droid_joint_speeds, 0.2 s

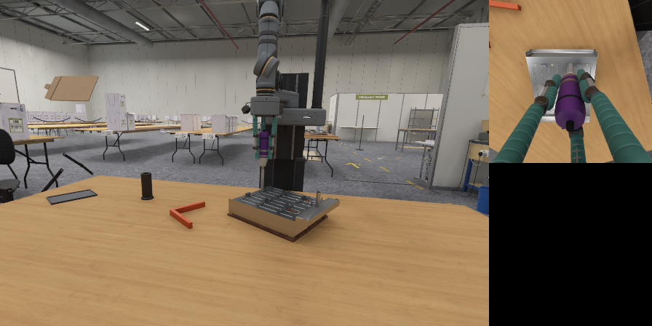R joints 27 -30 30 135 -3 17 -105, 471 -57 959, 0 1 -100, -98 -20 0, 36. Torso joints 863. Base. Camera 1294 29 1086, -97 -18 -19, -19 98 2

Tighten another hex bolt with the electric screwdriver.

[-0.04, 0.01, 0.01, 0.04, -0.08, -0.08, 0.15, 1.00, 0.000, 0.000, 0.000, 0.00]
